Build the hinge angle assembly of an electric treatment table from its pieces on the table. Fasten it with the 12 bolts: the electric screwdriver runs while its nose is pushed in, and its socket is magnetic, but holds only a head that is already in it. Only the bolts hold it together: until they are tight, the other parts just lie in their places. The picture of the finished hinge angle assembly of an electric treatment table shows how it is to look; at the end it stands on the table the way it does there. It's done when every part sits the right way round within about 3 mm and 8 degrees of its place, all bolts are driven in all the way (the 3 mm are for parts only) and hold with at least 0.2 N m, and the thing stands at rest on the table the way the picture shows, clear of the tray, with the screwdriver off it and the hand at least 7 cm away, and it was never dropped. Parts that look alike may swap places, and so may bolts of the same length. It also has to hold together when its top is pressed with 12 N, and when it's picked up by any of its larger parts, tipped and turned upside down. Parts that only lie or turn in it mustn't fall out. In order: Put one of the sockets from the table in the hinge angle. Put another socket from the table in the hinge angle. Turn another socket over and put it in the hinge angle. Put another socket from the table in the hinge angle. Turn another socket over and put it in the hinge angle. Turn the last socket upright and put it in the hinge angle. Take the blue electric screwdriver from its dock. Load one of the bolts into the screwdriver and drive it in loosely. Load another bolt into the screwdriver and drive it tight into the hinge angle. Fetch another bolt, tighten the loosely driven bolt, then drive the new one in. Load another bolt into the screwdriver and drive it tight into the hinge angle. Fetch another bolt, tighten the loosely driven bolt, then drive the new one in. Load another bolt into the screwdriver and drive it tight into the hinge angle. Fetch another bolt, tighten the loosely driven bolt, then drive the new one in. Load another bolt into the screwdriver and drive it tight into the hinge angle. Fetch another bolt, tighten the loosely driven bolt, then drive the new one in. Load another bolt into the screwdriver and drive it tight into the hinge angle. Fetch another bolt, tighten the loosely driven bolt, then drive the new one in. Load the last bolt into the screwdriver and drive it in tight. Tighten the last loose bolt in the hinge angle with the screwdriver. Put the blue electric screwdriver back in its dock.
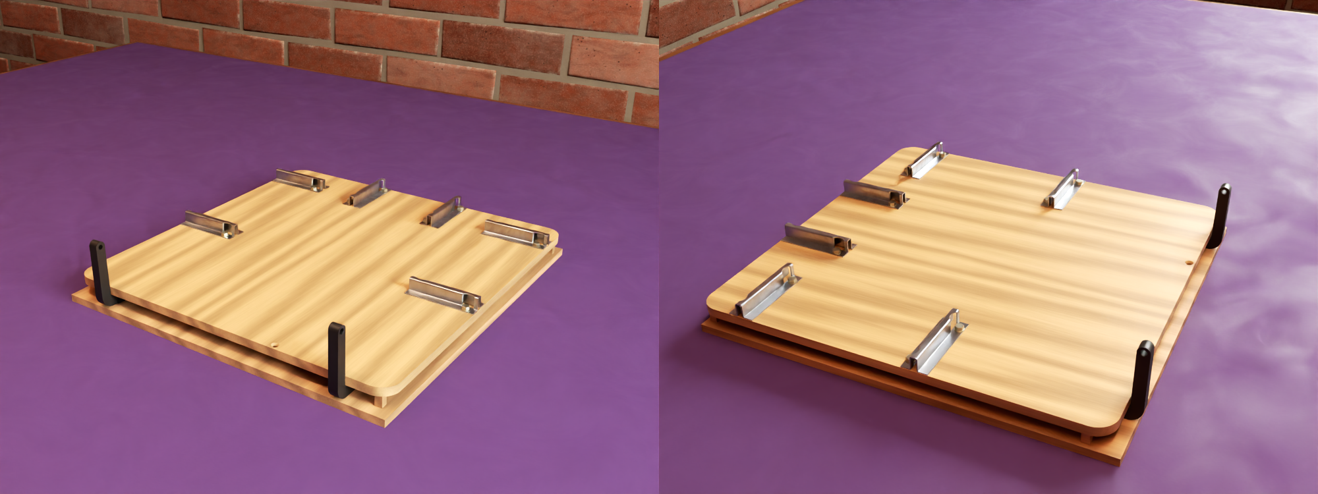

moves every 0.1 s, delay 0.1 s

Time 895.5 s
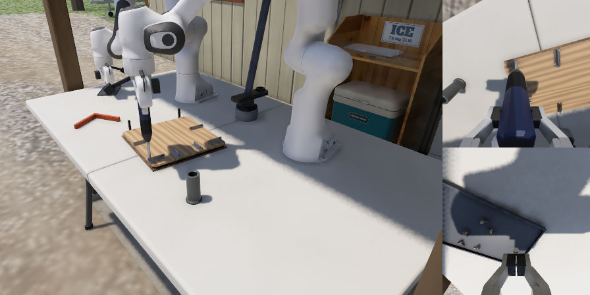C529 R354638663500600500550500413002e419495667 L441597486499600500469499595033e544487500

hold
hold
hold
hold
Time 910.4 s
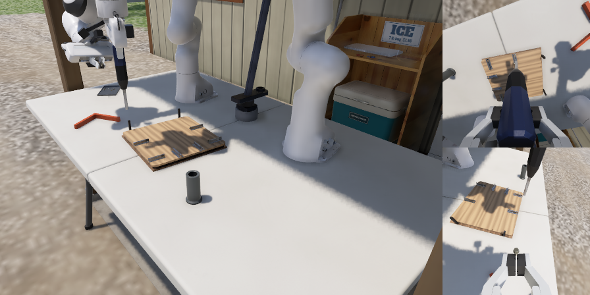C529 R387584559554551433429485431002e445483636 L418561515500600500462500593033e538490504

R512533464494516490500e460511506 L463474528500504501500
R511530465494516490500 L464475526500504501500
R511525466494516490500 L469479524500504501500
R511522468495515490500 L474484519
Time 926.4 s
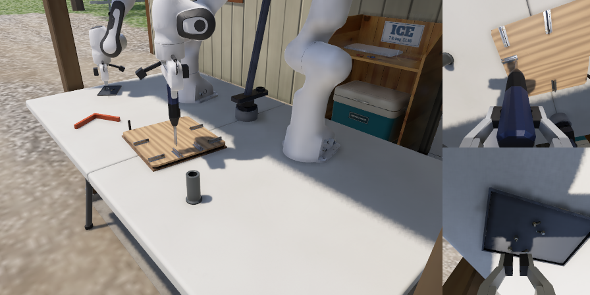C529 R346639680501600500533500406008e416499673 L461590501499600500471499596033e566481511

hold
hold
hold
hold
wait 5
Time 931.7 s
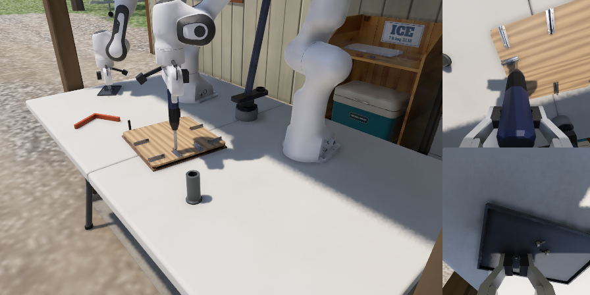C529 R349644682501600500535500406008e415502677 L461594501499600500470499596033e563482510

R500500500500500500503 L501501501
R500499500500500500497 L501501501
hold
hold
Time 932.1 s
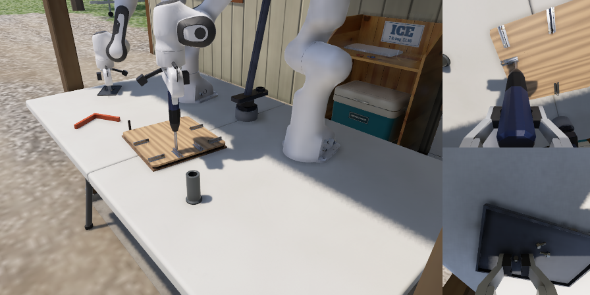C529 R349645681501600500535500406011e414502677 L462595501499600500470499596033e563482510

R501498501500500500497
R502493501
R504492503
R507498505
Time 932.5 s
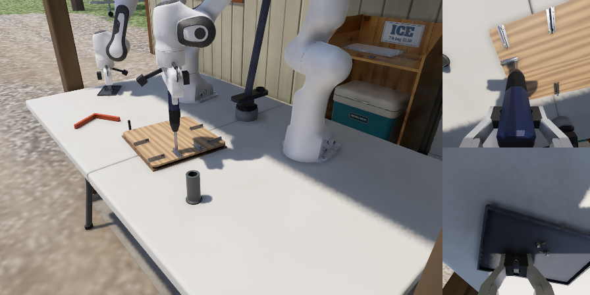C529 R349644682501600500535500406006e415501677 L462595501499600500470499596033e563482510

R508504505e503502508
R505507502
R501505501500500500505
R500503500
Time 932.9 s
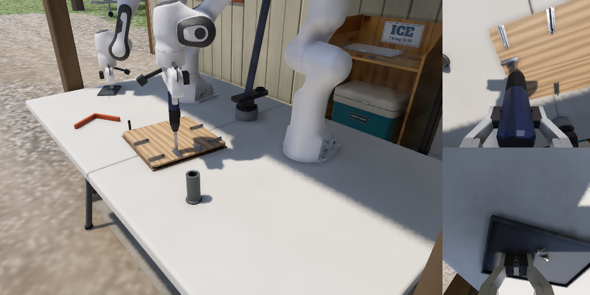C529 R352644683501600500535500406006e417501679 L462595501499600501470499596033e563482510

L500500500
hold
hold
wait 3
R498500499
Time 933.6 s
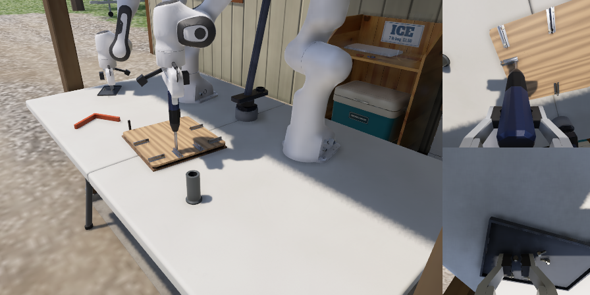C529 R352645683501600500535500406011e416502679 L462595501499600500470499596033e563482510

R495499498
R493499497
R492500497
R494501498
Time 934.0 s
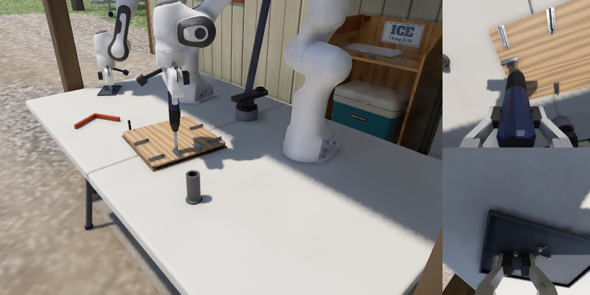C529 R350645682501600500535500406011e416502679 L462595501499600501470499596033e563482510

hold
R499500500
hold
R500501500
hold
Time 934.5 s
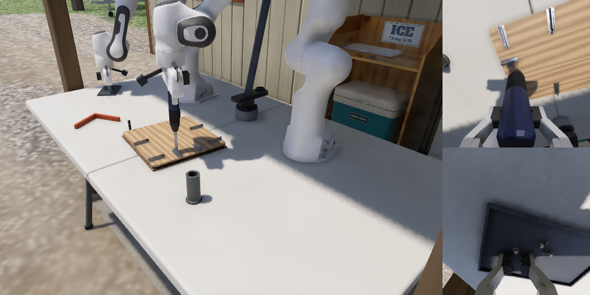C529 R349645682501600500535500406011e415503679 L462595501499600501470499596033e563482510

hold
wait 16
L500501500
R500499500 L501502500
L501504500
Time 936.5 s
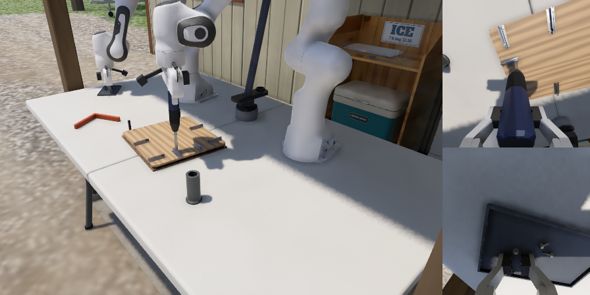C529 R349645682501600500535500406011e415503679 L462595501499600501470499596033e563482510

L501505500
L501505500
hold
hold
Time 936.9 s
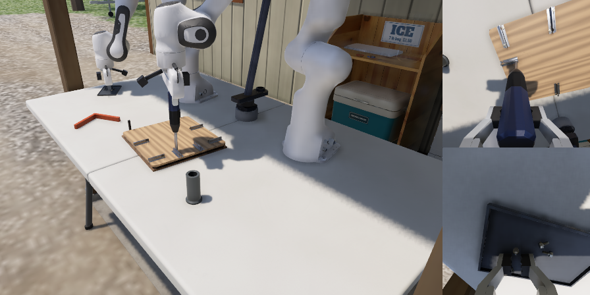C529 R349645682501600500535500406011e415503679 L462596501499600501470499596033e562482510

hold
L500503500
hold
hold
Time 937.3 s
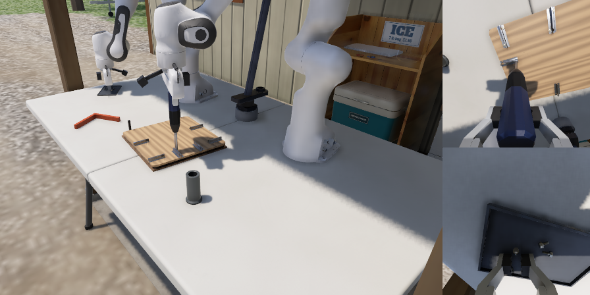C529 R349645682501600500535500406011e415503679 L462596501499600501470499596033e562482510

hold
hold
hold
L501501500
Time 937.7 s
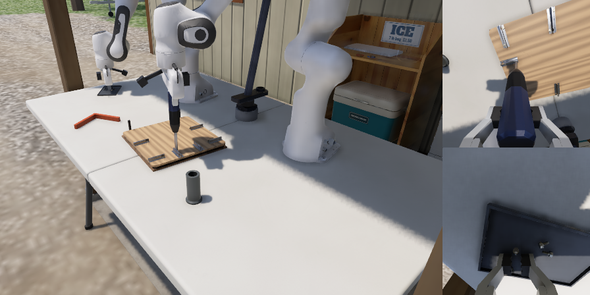C529 R349645682501600500535500406011e415503679 L462596501499600501470499596033e562482510

L500500500
L500500500
hold
hold
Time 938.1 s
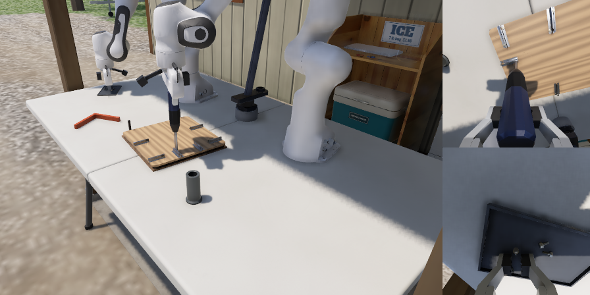C529 R349645682501600500535500406011e415503679 L462596501499600501470499596033e562482510

hold
hold
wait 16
R500500500499500500489
L500500500500497500500
